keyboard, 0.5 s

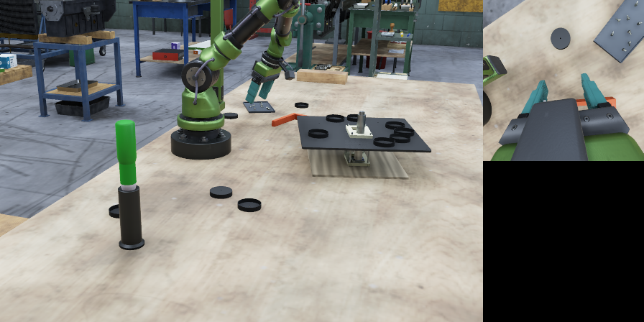R 56 415 1820, -32 92 22, 57 0 82, 68. Camera 504, 0 33 94, 100 -1 0

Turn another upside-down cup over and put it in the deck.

> a70 f32 w57 i10 q2 j15
